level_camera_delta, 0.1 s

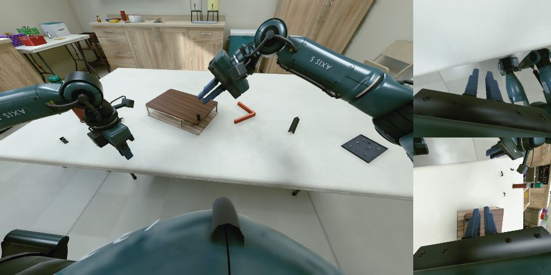R -8 207 377, -71 70 7, -70 -71 7, 9. L -253 340 271, 0 100 0, 84 0 -54, 16. Base. Head 6 45. Camera 428, 0 71 71, 100 0 0

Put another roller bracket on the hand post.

R500500500500500500501 L500500500 B507527500 E501501
